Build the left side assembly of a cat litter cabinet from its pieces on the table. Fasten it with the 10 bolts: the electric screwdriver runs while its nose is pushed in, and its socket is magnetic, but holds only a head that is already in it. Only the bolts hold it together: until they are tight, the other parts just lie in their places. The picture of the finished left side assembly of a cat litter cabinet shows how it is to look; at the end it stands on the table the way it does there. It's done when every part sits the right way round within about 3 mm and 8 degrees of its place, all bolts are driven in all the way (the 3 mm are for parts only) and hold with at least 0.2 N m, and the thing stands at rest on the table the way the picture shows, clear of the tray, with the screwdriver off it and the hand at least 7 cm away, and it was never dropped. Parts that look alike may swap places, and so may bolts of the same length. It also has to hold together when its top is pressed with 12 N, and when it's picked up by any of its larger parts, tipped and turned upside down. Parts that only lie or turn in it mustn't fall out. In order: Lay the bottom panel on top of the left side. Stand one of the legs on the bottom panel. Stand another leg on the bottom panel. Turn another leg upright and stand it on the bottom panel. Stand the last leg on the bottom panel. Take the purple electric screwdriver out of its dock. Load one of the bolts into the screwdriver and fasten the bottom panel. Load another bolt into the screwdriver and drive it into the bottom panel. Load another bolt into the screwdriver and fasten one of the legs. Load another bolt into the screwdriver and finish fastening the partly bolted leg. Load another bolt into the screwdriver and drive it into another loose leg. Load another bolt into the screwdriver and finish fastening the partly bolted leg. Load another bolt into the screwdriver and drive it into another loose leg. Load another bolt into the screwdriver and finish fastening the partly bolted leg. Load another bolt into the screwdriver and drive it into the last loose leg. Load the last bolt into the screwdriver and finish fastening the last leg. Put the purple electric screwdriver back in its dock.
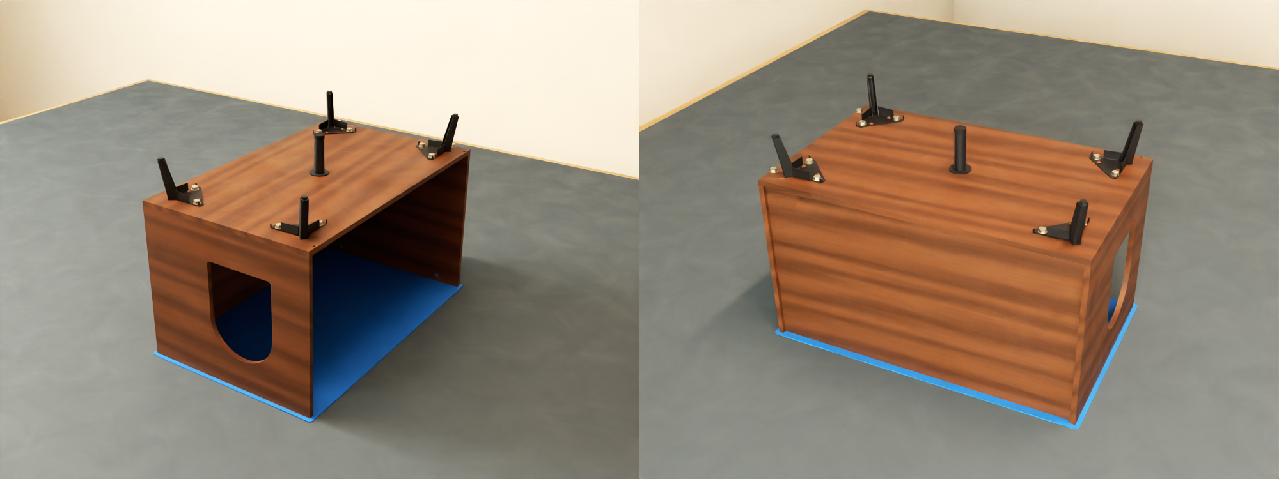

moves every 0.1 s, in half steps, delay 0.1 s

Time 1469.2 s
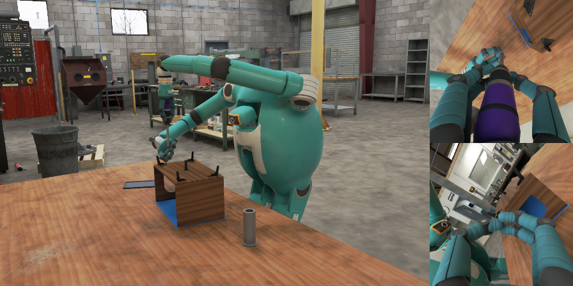C512 R447594668537500407445580478000t500496628i512504629m488504630e470571777 L443556668497600503469502405021t500519644i512480646m488483646e505505622

Rt500503498
hold
hold
hold
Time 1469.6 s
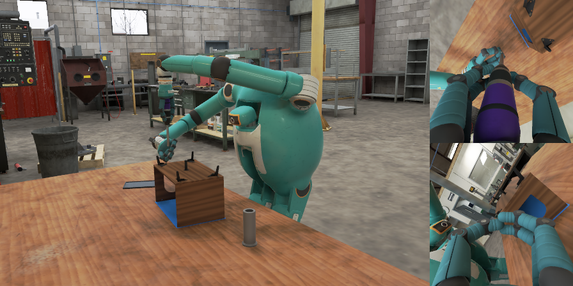C512 R447594668537500407445580478000t500496628i512503629m488504630e470571777 L443556668497600503469502405021t500519644i512480646m488483646e504505622

hold
hold
hold
hold
hold
hold
hold
hold
hold
hold
hold
hold
hold
hold
hold
hold
hold
hold
hold
hold
hold
hold
hold
hold
hold
hold
hold
hold
hold
hold
hold
hold
hold
hold
hold
hold
hold
hold
Lm500521490
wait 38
Lt500472486
hold
hold
hold
hold
hold
hold
hold
hold
hold
hold
hold
hold
hold
hold
hold
hold
hold
hold
hold
hold
hold
hold
hold
hold
hold
hold
hold
hold
hold
hold
hold
hold
hold
hold
hold
hold
hold
L500500500
L504504499
L509508499
L507508500
L506506501
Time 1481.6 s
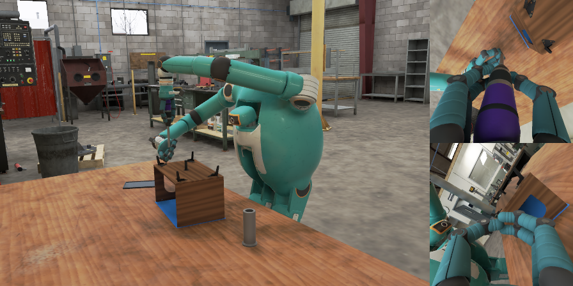C512 R447594668537500407445580478000t500496628i512503629m488504630e470571777 L444558668497600503469502405021t500519644i512480646m488483646e505506620

L504504502
L501502502
hold
hold
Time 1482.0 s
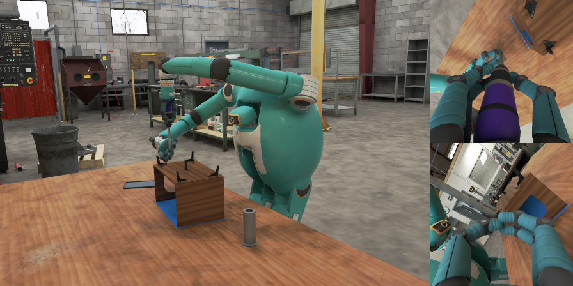C512 R447594668537500407445580478000t500496628i512503629m488504630e470571777 L445559668497600503469502405021t500519644i512480646m488483646e504506619

hold
hold
hold
hold
hold
hold
hold
hold
hold
hold
hold
hold
L501498497
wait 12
L501500502
hold
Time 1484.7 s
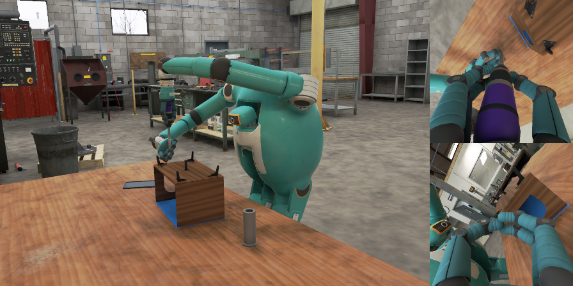C512 R447594668537500407445580478000t500496628i512503629m488504630e470571777 L445559668497600503469502405021t500519644i512480646m488483646e504506619

L500502500500502500500
L500500500500520500500
L500500500500542500500
L503498501500552500500
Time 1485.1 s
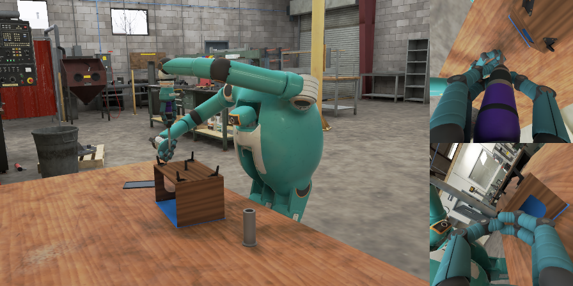C512 R447594668537500407445580478000t500496628i512503629m488504630e470571777 L445559668497600503459502409021t500519644i512480646m488483646e504506619

L503498501500554500500
L501498502500556500500
L499500503500556500500
L498500501500554500500
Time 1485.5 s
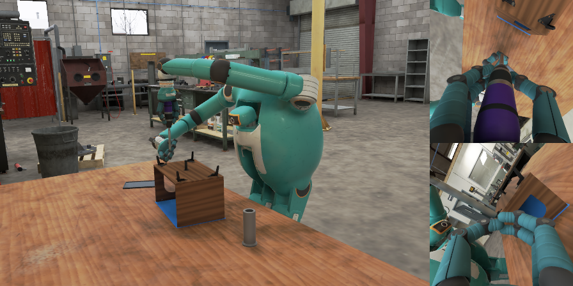C512 R447594668537500407445580478000t500496628i512503629m488504630e470571777 L445560668499600504426502432021t500519644i512480646m488483646e504508619

L500498500500554500500
L502498499500554500500
L503498501500554500500
L502498503500554500500
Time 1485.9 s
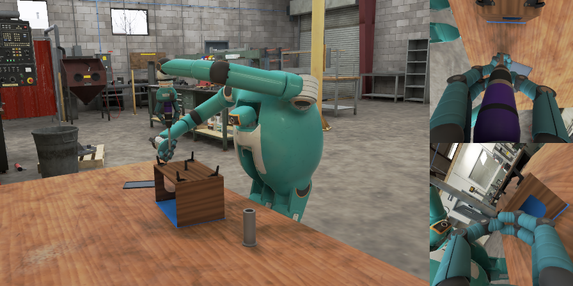C512 R447594668537500407445580478000t500496628i512503629m488504630e470571777 L445560668500600504406502467021t500519644i512480646m488483646e504509620

L501498504500554500500
L499500503500554500500
L500500500500556500500
L502500499500556500500
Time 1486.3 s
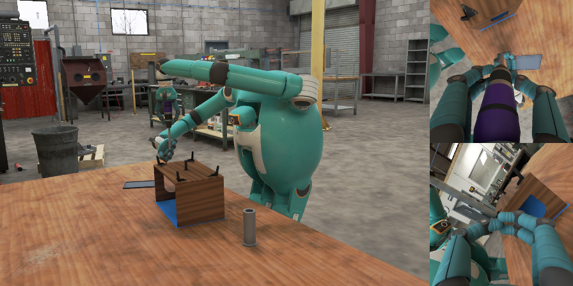C512 R447594668537500407445580478000t500496628i512503629m488504630e470571777 L445560669502600504400502507021t500519644i512480646m488483646e503510622

L502498499500554500500i500526489
L503498501500554500500
L503498501500552500500
L500500500502534499500
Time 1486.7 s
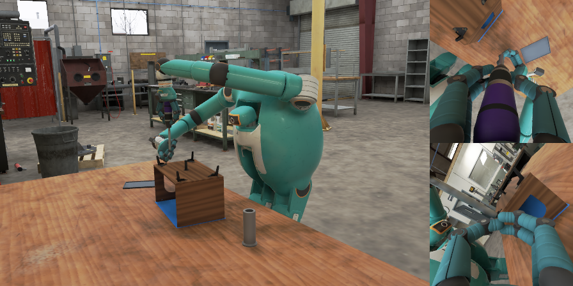C512 R447594668537500407445580478000t500496628i512503629m488504630e470571777 L446560669503600502411502546021t500519644i512480646m488483646e503510623

hold
L500500500500502500500
L500498500
L500494500
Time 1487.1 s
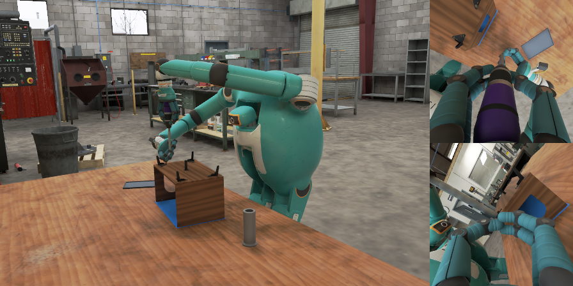C512 R447594668537500407445580478000t500496628i512503629m488504630e470571777 L445560669504600502417502555021t500519644i512480646m488483646e503511624

hold
hold
hold
L502496499
hold
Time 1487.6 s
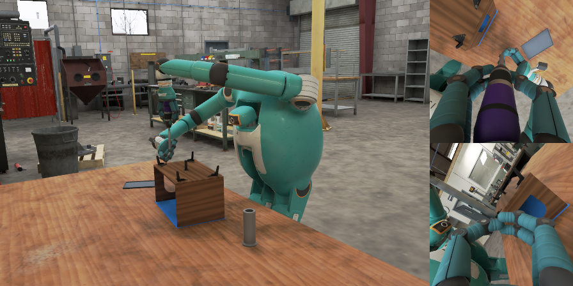C512 R447594668537500407445580478000t500496628i512503629m488504630e470571777 L445559669504600502416502555021t500519644i512480646m488483646e503510624

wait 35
L500500500
L498502501
hold
L500502500
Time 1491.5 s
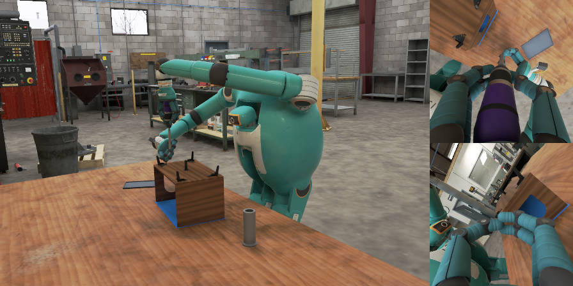C512 R447594668537500407445580478000t500496628i512503629m488504630e470571777 L445559669504600502416502555021t500519644i512480646m488483646e503511624

L500502500500484500500
L500500500500462500500
L500500500500448500500
L497500499500446500500
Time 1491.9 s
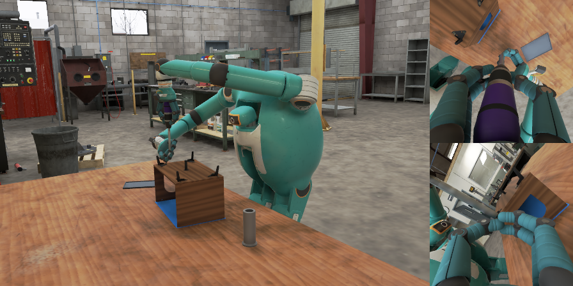C512 R447594668537500407445581478000t500496628i512503630m488504630e470571777 L445560669504600503410502543021t500519644i512480646m488483646e503511623

L499500498500446500500
Rt500503499 L500498500500446500500
L500498500500444500500
L501498502501444502500
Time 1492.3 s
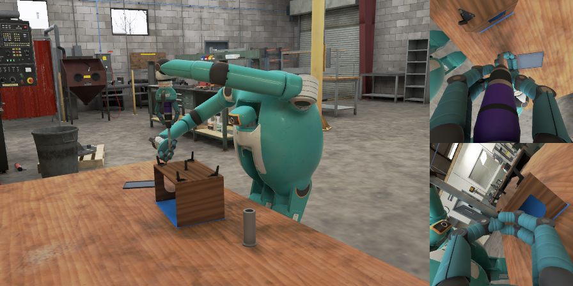C512 R447594668537500407445581478000t500496628i512504630m488504630e470571777 L445560669502600504400502504021t500519644i512480646m488483646e503510622

Rt500503498 L501498502501446502500
Rt500502499i500498499 L498498501500446500500
Ri500497499 L497498499502446499500
Rt500503498 L499498498502446499500
